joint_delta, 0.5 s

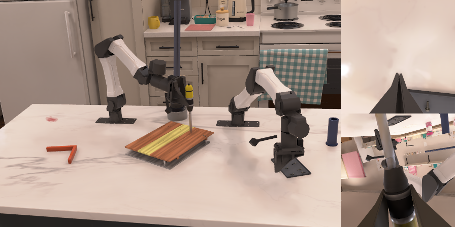R joints 65 -7 136 -28 90 0, 254 104 936, 43 89 -18, -90 44 1, 32. L joints -25 52 50 70 88 77, 541 468 794, 15 2 -99, -97 -20 -16, 1. Camera 2036 417 1634, -90 -20 -38, -19 98 -6

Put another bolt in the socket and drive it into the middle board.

R499505505489500503495 L542456590360418399499
